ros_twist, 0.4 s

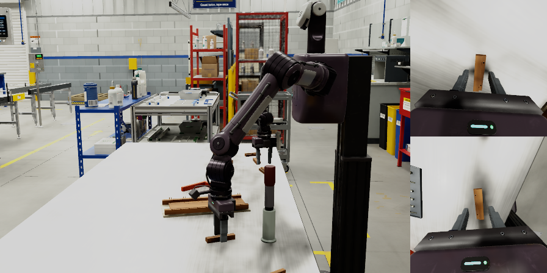R 241 -256 815, 0 0 -100, -95 -30 0, 46. L 413 542 779, 0 0 -100, 38 -92 0, 46. Base. Camera 347 1821 1336, 8 -98 -19, -100 -8 -1

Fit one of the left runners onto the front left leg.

right_twist: {linear: {x: 0.000, y: 0.000, z: 0.000}, angular: {x: 0.00, y: 0.00, z: 0.00}}
right_gripper: {position: 0.046}
left_twist: {linear: {x: 0.000, y: -0.001, z: -0.008}, angular: {x: 0.00, y: 0.02, z: 0.01}}
left_gripper: {position: 0.000}
cmd_vel: {linear: {x: 0.000, y: 0.000}, angular: {z: 0.000}}
